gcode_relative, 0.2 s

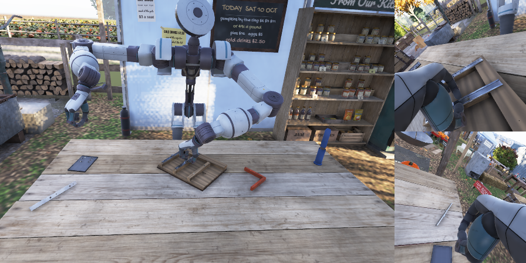R 568 -583 255, 0 0 -100, 86 -51 0, 0, tips 24 50 133, 28 67 135, 9 55 89. L 551 -41 32, 0 0 -100, 60 80 0, 3, tips 23 -41 133, 28 -72 135, 9 -56 78. Base. Camera 1658 -117 750, -90 10 -43, 9 100 5

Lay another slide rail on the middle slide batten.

T2 G91 G1 X1.5 Y-4.2 Z-1.0 A0.0 B0.0 C0.0 S0.0
